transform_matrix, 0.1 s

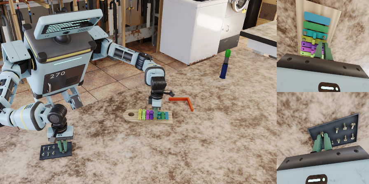R 554 -236 19, 0 0 -100, -49 -87 0, 10. L 637 284 44, 0 0 -100, 75 -66 0, 7. Base. Camera 1482 -535 915, -66 54 -53, 62 78 3
right matrix: 0.872 -0.490 -0.004 0.554 -0.490 -0.872 -0.001 -0.236 -0.003 0.003 -1.000 0.019; gripper: 0.010
left matrix: 0.662 0.749 -0.003 0.637 0.749 -0.662 0.000 0.284 -0.002 -0.002 -1.000 0.044; gripper: 0.007
base: 0.000 0.000 0.000

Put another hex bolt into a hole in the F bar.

right matrix: 0.872 -0.490 -0.004 0.554 -0.490 -0.872 -0.001 -0.236 -0.003 0.003 -1.000 0.016
left matrix: 0.663 0.749 -0.003 0.638 0.749 -0.663 0.000 0.283 -0.002 -0.002 -1.000 0.043; gripper: 0.000
